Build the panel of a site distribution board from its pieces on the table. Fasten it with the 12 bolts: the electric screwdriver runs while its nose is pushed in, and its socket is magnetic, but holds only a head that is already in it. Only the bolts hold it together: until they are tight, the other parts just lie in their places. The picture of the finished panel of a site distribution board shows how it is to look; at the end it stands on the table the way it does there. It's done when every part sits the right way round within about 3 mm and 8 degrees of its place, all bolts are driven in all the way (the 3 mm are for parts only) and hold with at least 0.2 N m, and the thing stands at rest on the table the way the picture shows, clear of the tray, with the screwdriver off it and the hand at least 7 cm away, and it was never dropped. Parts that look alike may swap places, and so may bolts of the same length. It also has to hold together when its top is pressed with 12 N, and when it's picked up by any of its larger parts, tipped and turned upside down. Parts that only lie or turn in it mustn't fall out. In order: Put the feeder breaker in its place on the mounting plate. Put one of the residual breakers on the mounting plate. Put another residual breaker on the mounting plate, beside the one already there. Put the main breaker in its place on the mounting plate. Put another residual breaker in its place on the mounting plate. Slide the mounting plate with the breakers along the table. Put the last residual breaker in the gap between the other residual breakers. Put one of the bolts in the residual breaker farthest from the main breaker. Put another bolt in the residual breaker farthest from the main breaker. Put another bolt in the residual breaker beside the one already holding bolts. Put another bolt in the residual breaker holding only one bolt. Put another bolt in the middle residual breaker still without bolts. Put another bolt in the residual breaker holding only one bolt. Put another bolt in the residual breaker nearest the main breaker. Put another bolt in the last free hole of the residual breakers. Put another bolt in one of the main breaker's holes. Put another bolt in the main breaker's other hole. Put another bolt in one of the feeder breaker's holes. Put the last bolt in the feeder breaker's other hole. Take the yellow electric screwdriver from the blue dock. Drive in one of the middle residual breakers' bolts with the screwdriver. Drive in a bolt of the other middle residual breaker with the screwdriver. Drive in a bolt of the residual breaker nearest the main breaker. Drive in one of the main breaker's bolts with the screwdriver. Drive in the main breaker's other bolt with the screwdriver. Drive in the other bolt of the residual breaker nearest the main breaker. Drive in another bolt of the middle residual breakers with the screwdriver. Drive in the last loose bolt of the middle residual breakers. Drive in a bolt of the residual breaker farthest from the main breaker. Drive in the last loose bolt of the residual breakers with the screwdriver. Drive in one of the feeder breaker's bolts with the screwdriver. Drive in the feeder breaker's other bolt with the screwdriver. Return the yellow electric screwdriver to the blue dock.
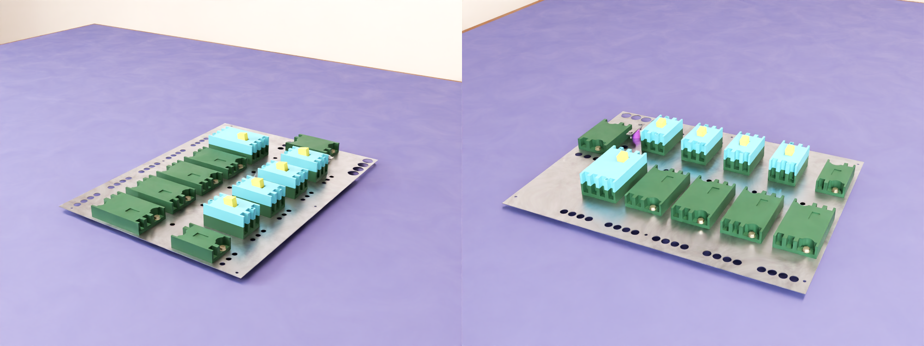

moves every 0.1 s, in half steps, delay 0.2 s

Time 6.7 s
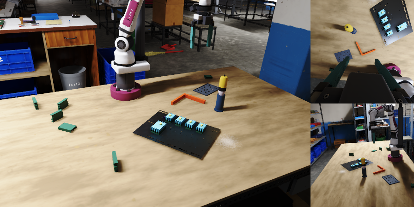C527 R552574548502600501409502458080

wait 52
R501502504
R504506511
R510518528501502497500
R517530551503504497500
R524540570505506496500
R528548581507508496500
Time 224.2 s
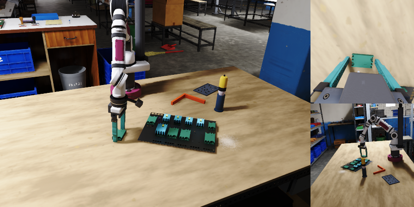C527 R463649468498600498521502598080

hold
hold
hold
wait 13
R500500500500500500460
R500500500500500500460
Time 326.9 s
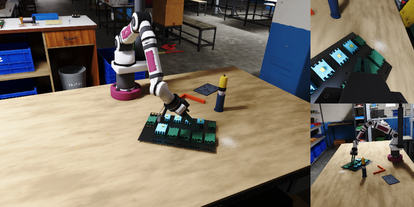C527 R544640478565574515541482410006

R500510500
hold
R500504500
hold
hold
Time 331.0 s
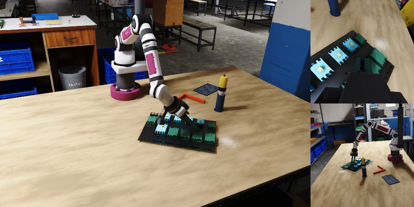C527 R544643478565574515541482410010

hold
hold
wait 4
R500498500
R500494500
R501488502
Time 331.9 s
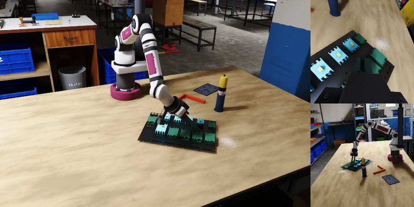C527 R544643478565574515541482410010

R503476509501500502500
R506464523501496504500
R510454543501492508500
R517450562500490513500
R522452577499486515500
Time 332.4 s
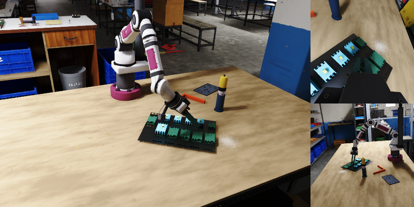C527 R545636481563576516542483411010

R523454585499484515500
R524456589499482517500
R524460591499482517500
R525468593498480518500
R526476595497478516500
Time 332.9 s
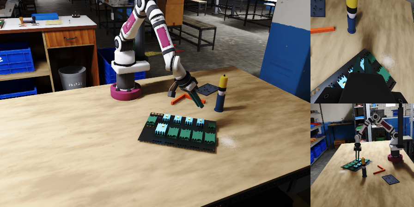C527 R551624503549584521555488417010

R525488599495478516500
R525498599495478516500
R525504599493478517500
R527504599492478515500
R528504600492476515500
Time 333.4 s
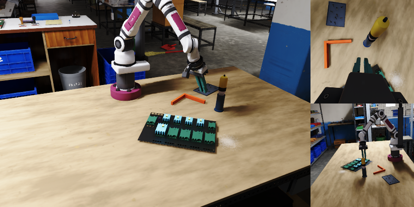C527 R557620528531592524571494430010

R528506602491476516500
R528512600490478514500
R526518597489480512500
R526528595489480510500
R523538594490480508500
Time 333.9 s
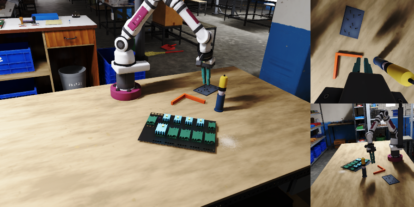C527 R564622555513597518584499446010

R522546590490482508500
R523550587488484508500
R524554583487484506500
R522554577489484506500
R518548566492488503500
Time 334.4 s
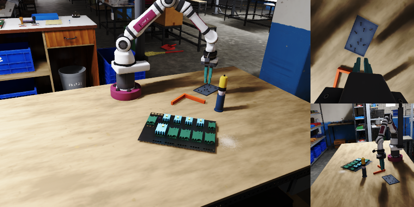C527 R571633579502600507592501461010

R514542548494492502500
R510530528496496501500
R504516513
R502506506
hold
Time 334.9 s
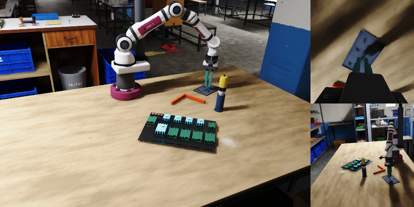C527 R574644592498600500595502468010

R501500502500498500500
hold
hold
hold
hold
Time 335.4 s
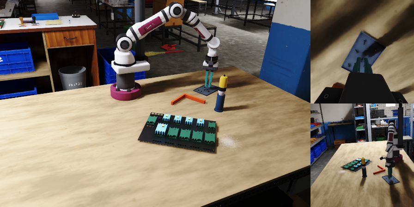C527 R574644592498600500595502469010

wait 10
R500502500
R500506500
R500508500
R499514498500502500500
R499518498
R500514500
R501506502
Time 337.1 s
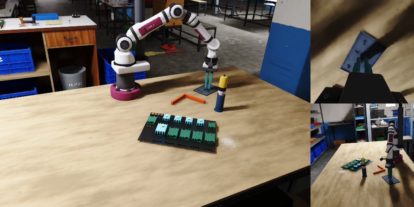C527 R574647592498600500595502468010

hold
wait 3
R500500500500500500490
hold
hold
hold
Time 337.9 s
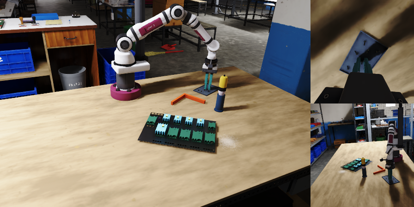C527 R574648592498600500595502468006

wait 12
R500498500
R499494498
R492486488
R483478476500498500500
R468474456
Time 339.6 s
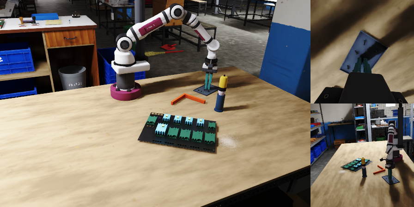C527 R574646591498600500595502468006

R453476436500498500500
R443478424
R438478417499496503500
R439480413
R444484409497496503500
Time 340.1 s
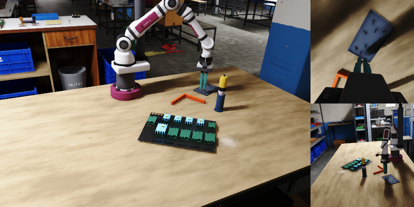C527 R561640574500600501596501471006

R451490405
R456494401499496503500
R462494401498496501500
R464494400496496501500
R472500398
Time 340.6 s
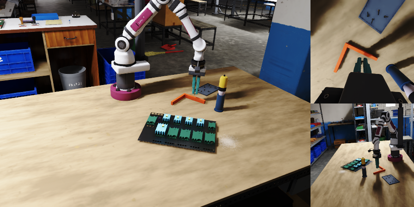C527 R548637548499600502597501474006

R482508396498498501500
R494512394498496501500
R501516398496496501500
R503520415
R504522435497498499500
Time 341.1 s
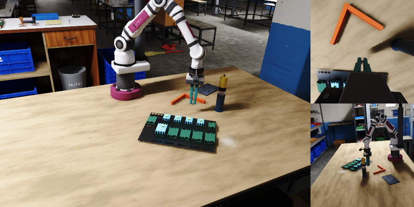C527 R544639521498600501597502477006

R503518459497498499500
R504512480
R502506493
hold
hold
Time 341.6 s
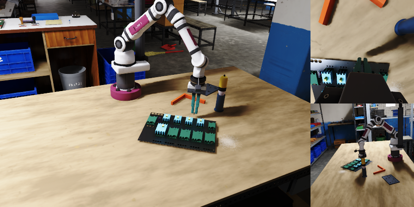C527 R545643511498600500598501478006

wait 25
R499502498
R501504496
R499506490
R495510485
R495514485500502500500
R499514490
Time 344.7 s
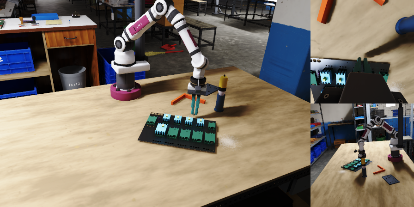C527 R545644510498600500598502478006

R500510494
hold
R499502498
hold
hold
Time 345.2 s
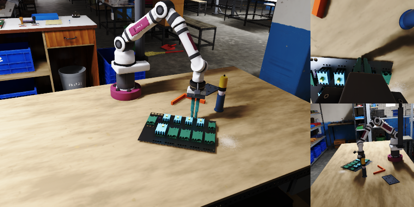C527 R544647508498600500597502477006

hold
hold
R500500500500500500515
R500500500500500500504
hold
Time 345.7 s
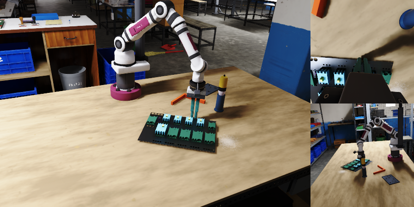C527 R544647508498600500597502477006

hold
hold
hold
hold
hold
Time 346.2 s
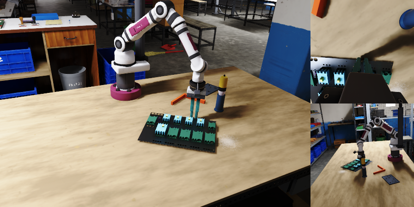C527 R544647508498600500597502477010

hold
hold
R500500500494500502500
R501500502489500504500
R501502502477498506500
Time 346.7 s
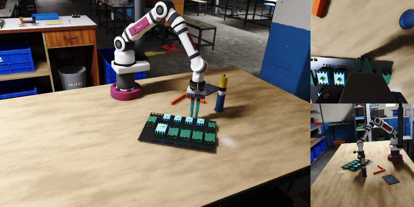C527 R544647508498600500597502477010

R503502501465498508500
R503500501459498510500
R500500500459498510500
R499502498462500506500
R499502498466500505500
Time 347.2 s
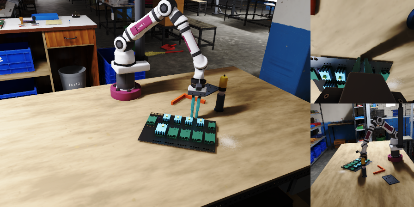C527 R544647508492596472598502478010

R499500498476500504500
R499500498486500503500
hold
hold
R500500500
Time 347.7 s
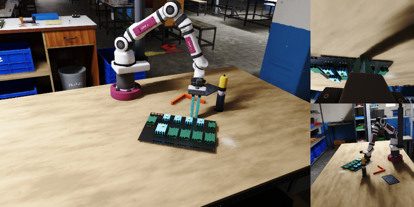C527 R544648508489587451598501478010

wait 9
R500500500500500500490
hold
hold
hold
hold
hold
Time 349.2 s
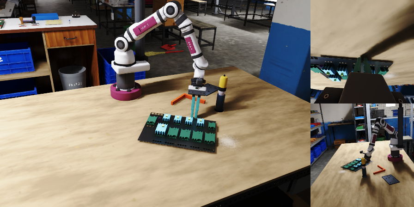C527 R544648508489587451598501478006

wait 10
R500498500
R500494500
R501482496503504497500
R502470489508508491500
R504458475518516483500
R508450461525524475500
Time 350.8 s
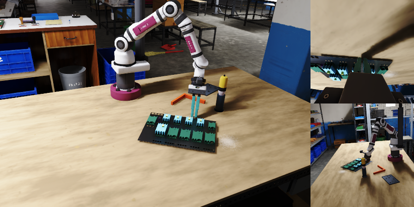C527 R544645507489588453597499476006

R511450450531532468500
R509452444537536464500
R508462442538538462500
R508472442540538463500
R505482441541538465500
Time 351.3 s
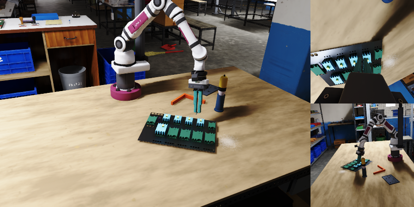C527 R547632495506598480585485449006

R505488441541538465500
R504494442543538466500
R499500441544536468500
R497508440547536469500
R495518441547534471500
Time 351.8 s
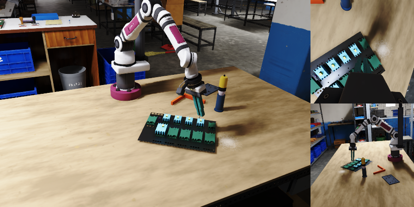C527 R548628478538591515553492415006

R495530442547532471500
R493538443546530474500
R495540453537524479500
R497538467527518487500
R498530482515510493500
